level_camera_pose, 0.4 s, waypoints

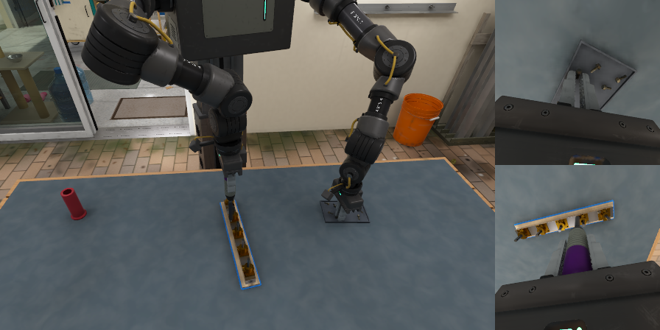R -43 583 623, 0 100 0, -25 0 97, 31. L 316 762 664, 0 100 0, -24 0 97, 9. Camera 777, 1 64 77, 100 -1 0
R489646406500600500475500597031 L579690416500600500476500597009

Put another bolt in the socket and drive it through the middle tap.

R489647406500600501475499597000 L579691416500600500476500597000
